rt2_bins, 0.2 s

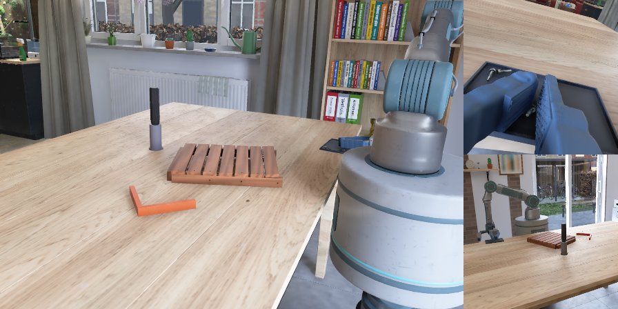R 224 -439 20, 98 -7 -18, -8 -100 -5, 5. Base. Camera 66 942 405, 37 -87 -32, -92 -40 3

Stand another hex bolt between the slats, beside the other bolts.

0 128 128 130 128 128 128 235 128 128 128
